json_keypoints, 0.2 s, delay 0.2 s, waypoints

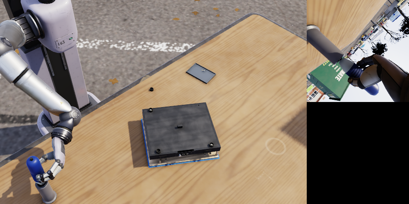R 594 -381 922, -4 -99 -15, 100 -4 0, 30, tips 13 19 104, 18 62 105, 4 62 105, -10 63 102. Base. Camera 1149 -423 1788, -48 43 -77, 66 75 1
{"arm": {"points": [597.9, -262.2, 939.6, 568.5, -379.9, 921.6, 618.6, -381.7, 921.6], "thumb": [13.0, 19.1, 104.1], "index": [17.9, 61.7, 105.5], "middle": [3.6, 62.0, 104.5], "ring": [-10.1, 62.5, 101.9]}, "base": [0.0, 0.0, 0.000]}

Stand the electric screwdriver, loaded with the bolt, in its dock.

{"arm": {"points": [598.0, -262.2, 933.5, 576.0, -380.1, 915.6, 611.1, -381.4, 915.6], "thumb": [12.6, 34.4, 100.3], "index": [17.6, 52.5, 103.0], "middle": [3.1, 57.1, 103.2], "ring": [-9.7, 60.5, 101.2]}, "base": [-0.8, -0.8, 0.000]}
